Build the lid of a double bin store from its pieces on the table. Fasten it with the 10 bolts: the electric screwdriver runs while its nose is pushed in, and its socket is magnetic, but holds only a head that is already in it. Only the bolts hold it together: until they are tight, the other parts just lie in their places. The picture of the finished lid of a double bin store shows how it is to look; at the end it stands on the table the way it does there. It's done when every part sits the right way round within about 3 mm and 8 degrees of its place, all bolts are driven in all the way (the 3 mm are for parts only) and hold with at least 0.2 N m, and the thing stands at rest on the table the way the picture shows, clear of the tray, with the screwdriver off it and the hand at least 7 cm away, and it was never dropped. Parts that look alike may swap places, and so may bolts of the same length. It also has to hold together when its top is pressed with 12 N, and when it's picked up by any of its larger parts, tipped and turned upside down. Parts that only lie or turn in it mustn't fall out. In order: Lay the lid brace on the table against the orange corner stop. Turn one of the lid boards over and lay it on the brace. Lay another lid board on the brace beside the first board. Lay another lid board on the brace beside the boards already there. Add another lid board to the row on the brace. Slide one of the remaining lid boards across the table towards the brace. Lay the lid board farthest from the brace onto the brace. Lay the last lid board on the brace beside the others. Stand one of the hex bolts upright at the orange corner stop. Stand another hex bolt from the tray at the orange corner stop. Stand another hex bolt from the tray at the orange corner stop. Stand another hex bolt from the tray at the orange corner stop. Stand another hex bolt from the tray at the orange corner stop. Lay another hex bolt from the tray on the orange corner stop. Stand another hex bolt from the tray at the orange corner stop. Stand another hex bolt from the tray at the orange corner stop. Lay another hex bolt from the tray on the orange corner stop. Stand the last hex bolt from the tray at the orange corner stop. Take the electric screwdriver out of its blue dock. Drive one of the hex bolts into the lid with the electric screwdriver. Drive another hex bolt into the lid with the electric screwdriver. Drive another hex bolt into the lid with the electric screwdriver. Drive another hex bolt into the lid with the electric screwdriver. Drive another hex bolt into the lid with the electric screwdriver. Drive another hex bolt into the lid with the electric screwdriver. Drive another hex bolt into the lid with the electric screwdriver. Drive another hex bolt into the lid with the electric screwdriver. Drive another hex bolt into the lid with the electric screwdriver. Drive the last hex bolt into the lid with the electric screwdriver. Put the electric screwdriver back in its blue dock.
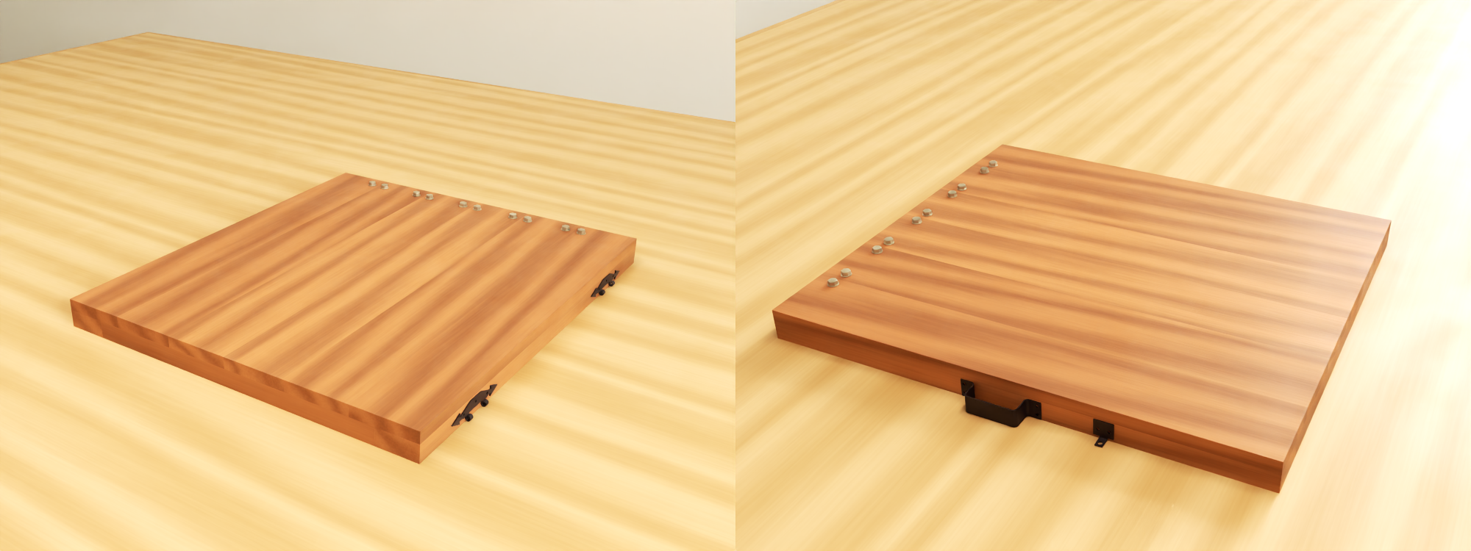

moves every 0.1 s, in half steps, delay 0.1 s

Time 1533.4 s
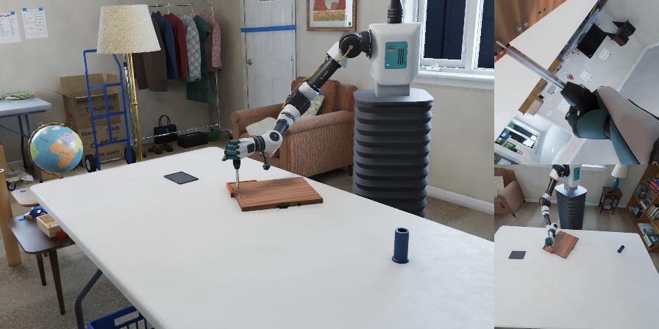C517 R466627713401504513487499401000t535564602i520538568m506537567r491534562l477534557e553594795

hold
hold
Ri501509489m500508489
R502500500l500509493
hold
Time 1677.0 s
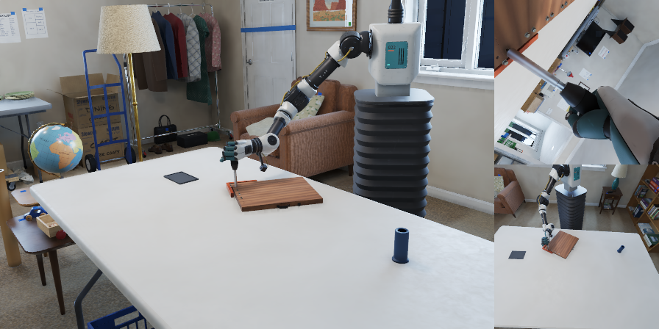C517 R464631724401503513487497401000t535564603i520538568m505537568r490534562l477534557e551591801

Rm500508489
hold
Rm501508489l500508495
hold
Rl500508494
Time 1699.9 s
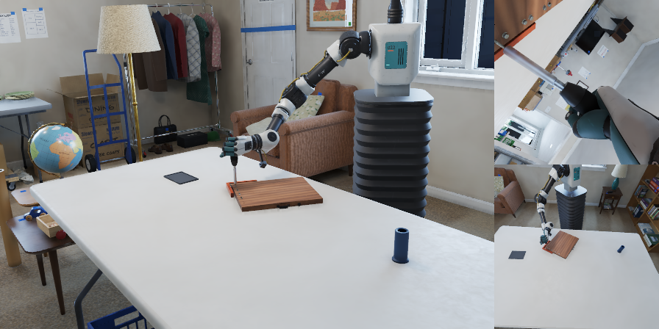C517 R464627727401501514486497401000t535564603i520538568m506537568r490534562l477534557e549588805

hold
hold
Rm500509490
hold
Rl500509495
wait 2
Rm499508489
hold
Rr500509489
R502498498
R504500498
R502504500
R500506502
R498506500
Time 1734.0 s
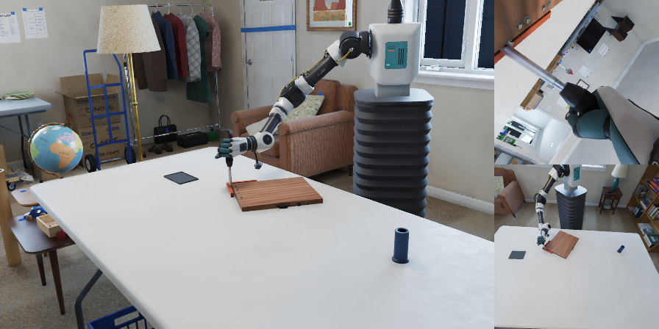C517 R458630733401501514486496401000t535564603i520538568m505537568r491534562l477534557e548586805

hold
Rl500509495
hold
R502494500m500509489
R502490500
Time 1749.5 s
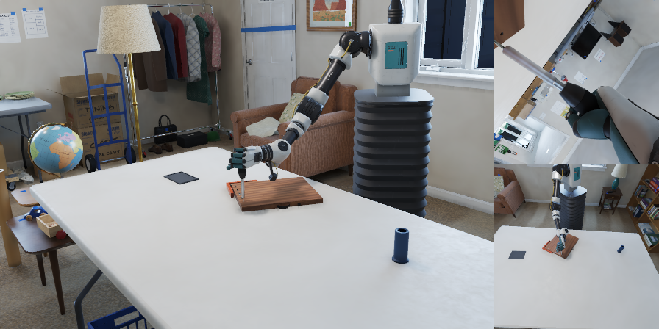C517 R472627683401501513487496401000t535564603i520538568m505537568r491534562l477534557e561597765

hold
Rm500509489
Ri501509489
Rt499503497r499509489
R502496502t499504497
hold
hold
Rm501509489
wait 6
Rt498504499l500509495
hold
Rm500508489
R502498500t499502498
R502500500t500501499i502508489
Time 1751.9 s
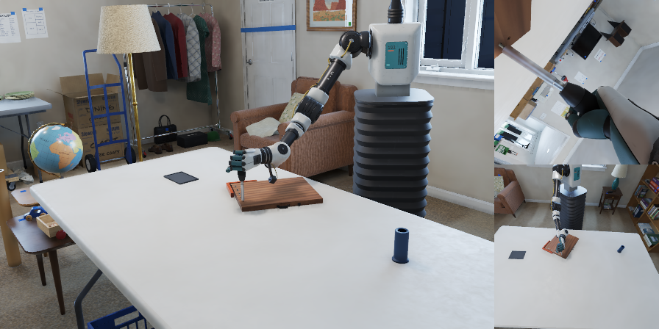C517 R472629683401501513487496401000t535564603i520538568m506537568r490534562l477534556e561596763

R502506502
R502504502
hold
Ri501509489
Rt499502498m500509489
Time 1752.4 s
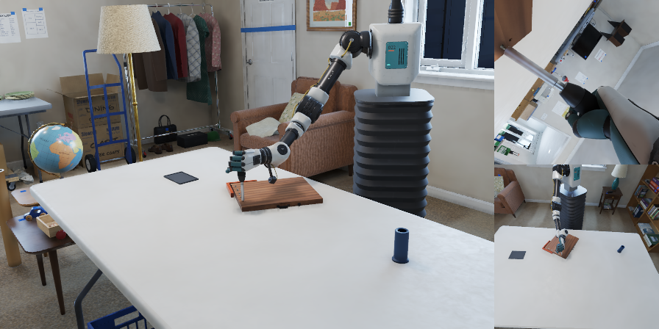C517 R471630683401502513487496401000t535564603i520538568m505537568r490534562l477534556e561596762

Rl500509496
R504504504
Rt499503498
Rm501509489
hold
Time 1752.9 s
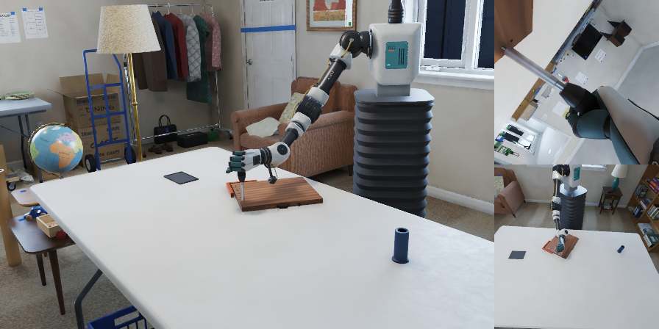C517 R471630683401502513487496401000t535564602i520538568m505537568r490534562l477534557e561596762

R504502502r500509489
hold
Rt499503499
R504504502
hold
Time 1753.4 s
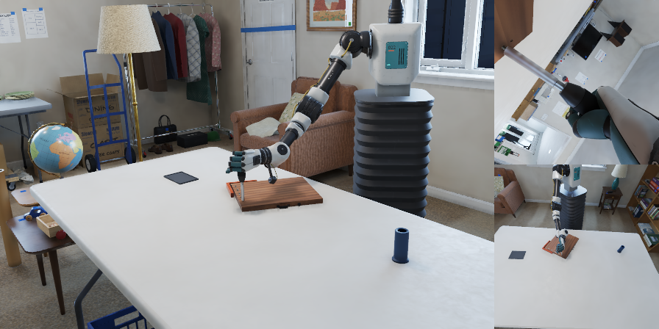C517 R471630683401502513487496401000t535565602i520538568m506537568r491534562l477534557e561596762

Rt499504498
hold
hold
R504504504l499508495
Rt498504497m500509489
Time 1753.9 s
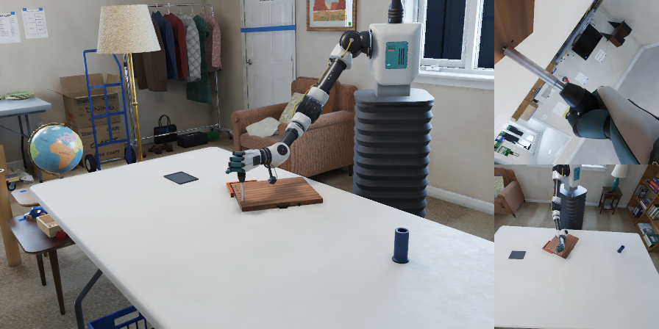C517 R471630683401502513487496401000t535565603i520538568m506537568r491534562l477534557e561596762

hold
hold
hold
hold
Rt499504497
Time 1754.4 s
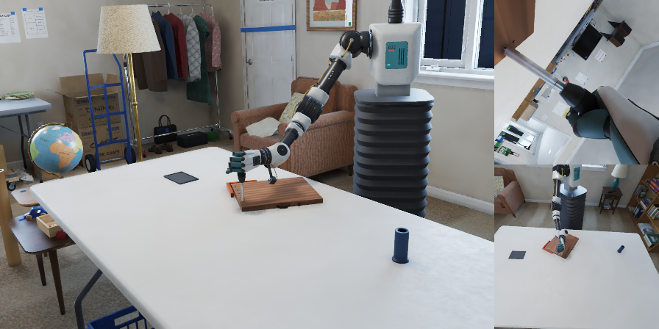C517 R471631683401502513487496401000t534565602i520538568m506537568r491534562l477534557e561596762

R504504504
Rl500509495
hold
hold
R506502502m499509489
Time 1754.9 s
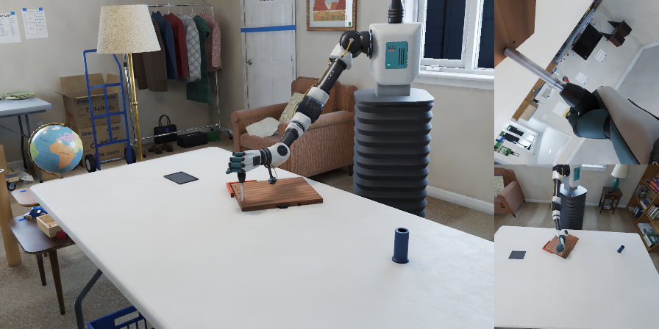C517 R471631683401503513487496401000t534565602i520538568m506537568r491534562l477534557e561596762

hold
Rl500509495
R504504502
hold
Rm500509489
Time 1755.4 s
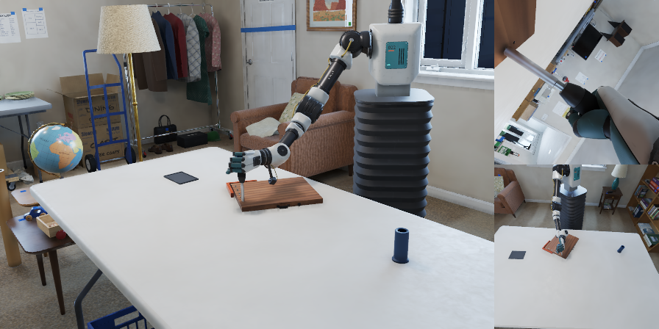C517 R471631683401502513487496401000t534565602i520538568m505537568r491534562l477534557e561596761

Rt499504498
hold
hold
R504504504m501509489
hold
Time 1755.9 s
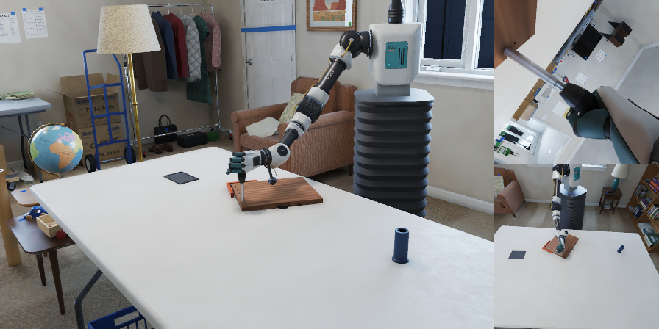C517 R471631683401502513487496401000t534565602i520538568m505537568r491534562l477534556e561596761

hold
hold
Rt499505497
Rr499508489
hold
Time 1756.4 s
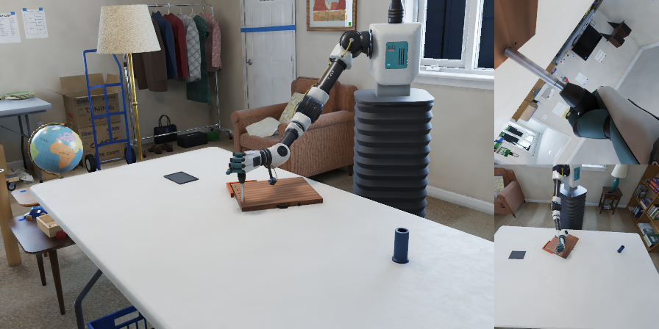C517 R471631683401502513487496401000t534565602i520538568m506537568r491534562l477534557e561596761

hold
hold
hold
Rm500508489
hold
Rt499505496
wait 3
Rt498504497
hold
R500504506498502498500
R493504511491502491500
R483508517487500483500
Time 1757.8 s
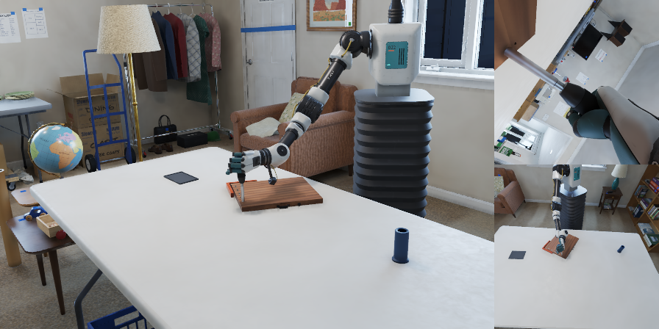C517 R470632684401506513486494401000t534566601i520538568m506537568r490534562l477534557e560596762

R477510522482500477500
R476514524480502473500r500508489
R474518524480502471500t499504498
R477518520482500473500
R483514515485500479500
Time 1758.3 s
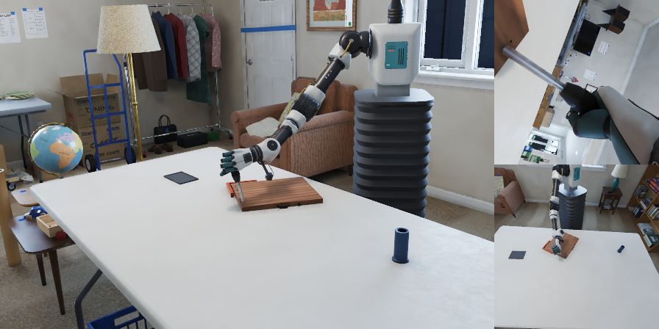C517 R463637689405531510484483403000t534565602i520538568m506537568r491534562l477534556e556593766

R493506509491502487500m499508489
R498496504496500494500
R504492502498500498500
Rr500508488
R504490500
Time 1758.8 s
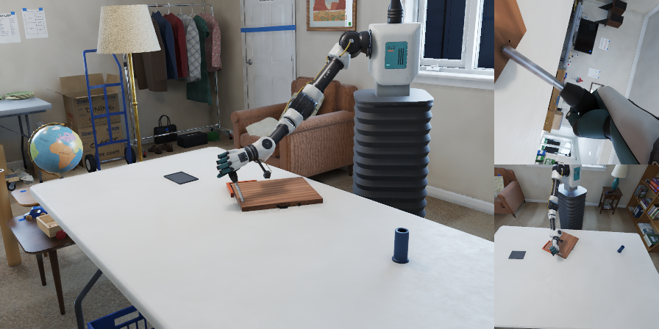C517 R461639690407537509482480404000t534565602i520538568m505537568r491534562l477534556e555593767

Rm500508489
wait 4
Rm501508489
hold
hold
Rl500509496
hold
Rr499509489
hold
Rt499504497
Rm500508488
Ri501508488
hold
hold
hold
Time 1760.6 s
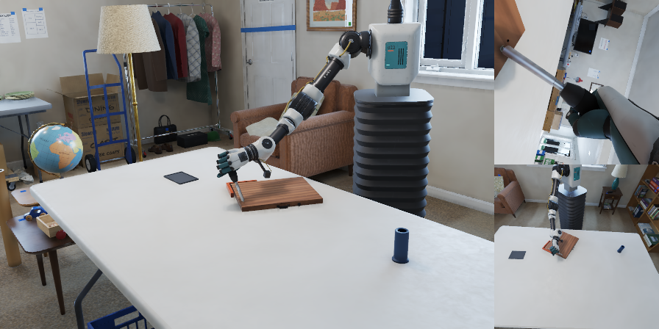C517 R461638690407537509483480404000t534565602i520538568m506537568r491534562l477534557e555593767

hold
hold
Ri502508488
Rm499508489
hold
hold
hold
hold
hold
Rm500509489
hold
hold
Ri501508488
Rr500509489
hold
Rm501509489
Rt498504498
Rl499509496
hold
hold
hold
Rt498505497
Rm500509489
Ri501508489
Rl500509495
hold
hold
Rt499505496
hold
hold
Rr499509490
Rm499509489
hold
hold
hold
hold
Rt499504497
Rm500509489
hold
hold
Rt499504498
Rr499509489
Rm501509490
hold
hold
hold
hold
hold
Rm500508489r500509489
Ri502508489
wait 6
Rl500509496
hold
Ri501508489
hold
hold
Rm499508489
hold
hold
Rt499504497
hold
hold
R506488500500500500500m500508488
R510476497502502504500r499508488
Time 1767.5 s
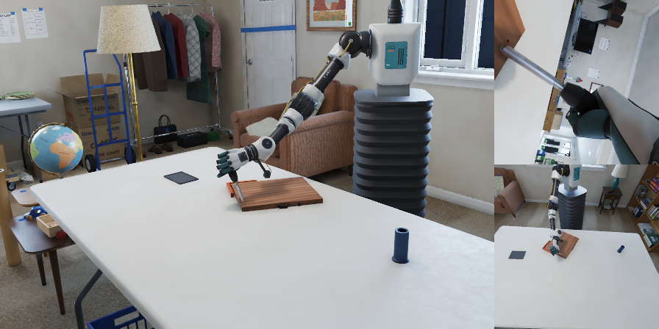C517 R462638689407537509483480404000t535565602i520538568m505537568r491534562l477534557e555593767

R510468501505502508500
R507472518
R503478538504500506500
R498478554505500508500m501508489
R496478566507500512500
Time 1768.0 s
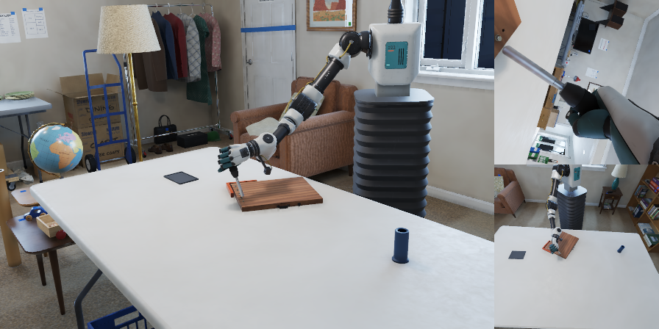C517 R462633695405530511483483403000t535565602i520538568m505537568r490534562l477534557e554595775

R497476580511500515500
R500476586513500519500
R500476586513500519500
R499480580511500519500
R499484572511500517500
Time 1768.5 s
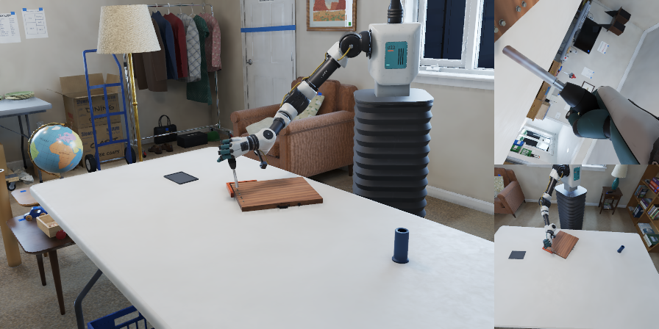C517 R461627716402514512486490401000t535565601i520538568m506537568r490534562l477534557e550590796

R500490564511502515500l499508495
R500492554509502513500m500508489r500509489
R501494546507500512500
R501498540505500508500
R502500530502500506500
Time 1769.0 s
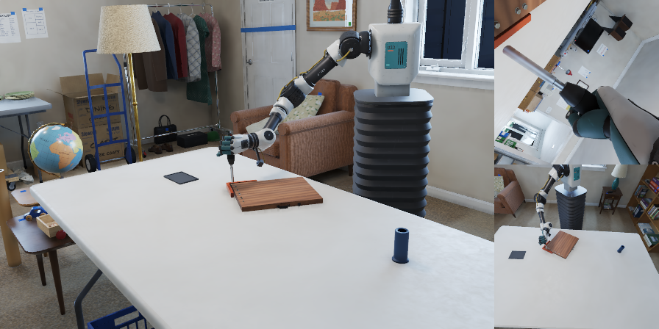C517 R460626729401502513487495401000t535565601i520538568m506537568r491534561l477534556e547585806

R501502520
R501502512502502500500m499509489
Rl500509496
hold
R504496498500500500500
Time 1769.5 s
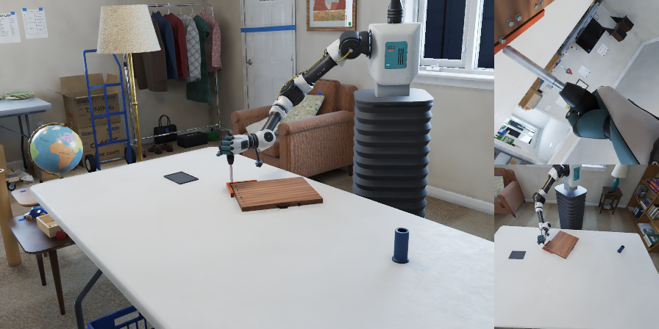C517 R460627732401501514486496401000t535565601i520538568m505537568r491534561l477534557e547585807

hold
hold
hold
Rt499504498m500509489
hold
hold
hold
Rl500509495
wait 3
Rr499509490
Rt499504497i501508488
Rm501509490
hold
hold
Rl500509496
hold
hold
Rm500508489
hold
hold
R502496496
R500498494m499508489
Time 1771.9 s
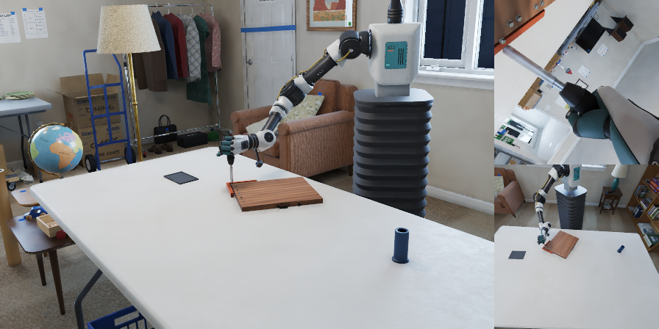C517 R460627732401500514486496401000t535565602i520538568m506537568r491534562l477534557e547585807

R499498492
R502498494
R502498494r499508489
R502500496
R502500496i501508489
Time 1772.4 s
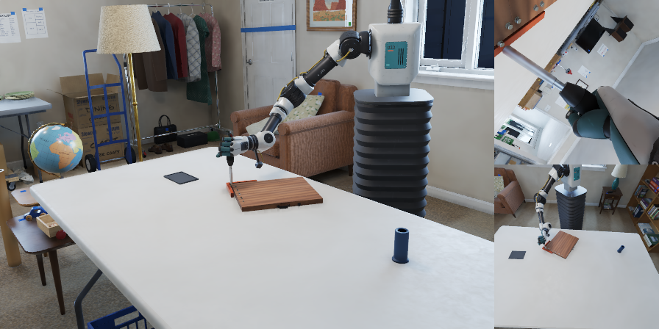C517 R459628731401500514486496401000t535565602i520538568m505537568r490534562l477534557e548586805

R502502498
R502502500m500508489
R502502500
R504500500
hold
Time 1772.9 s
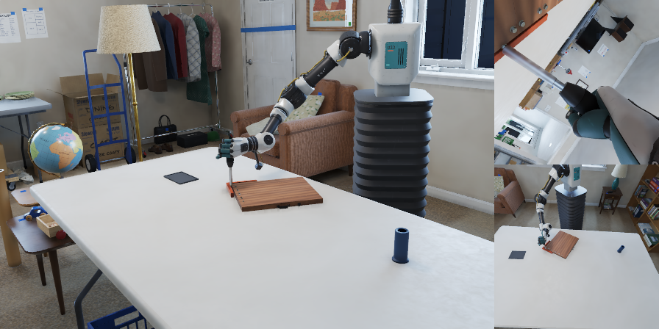C517 R459630731401500514486496401000t535565602i520538568m505537568r490534562l477534557e548587804

hold
Rt499503497r500509489
R502496498
Rm501508489
hold
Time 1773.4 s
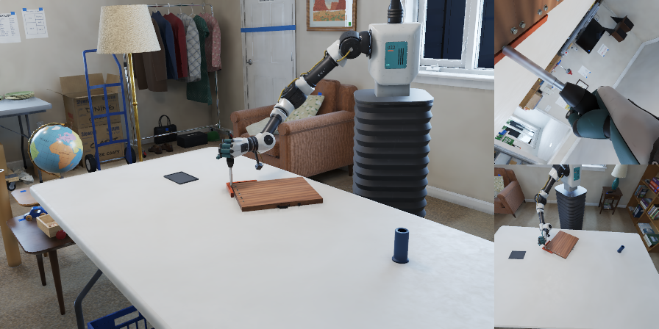C517 R459630731401501514486496401000t535566601i520538568m505537568r491534562l477534557e548587804

hold
Rt499503499l499509495
hold
hold
hold
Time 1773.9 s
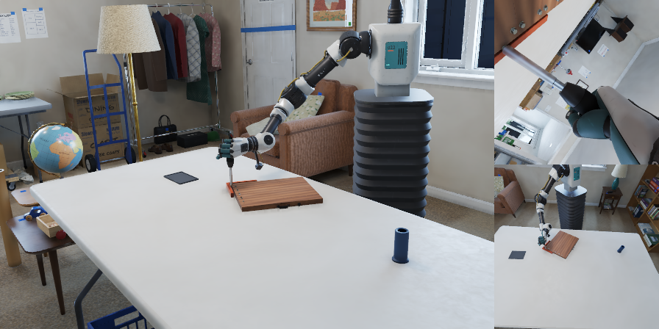C517 R459630731401501514486496401000t535565602i520538568m506537568r491534562l477534557e548587804

Rm500508489
R502498498
R500502498
R498506498
R500508500
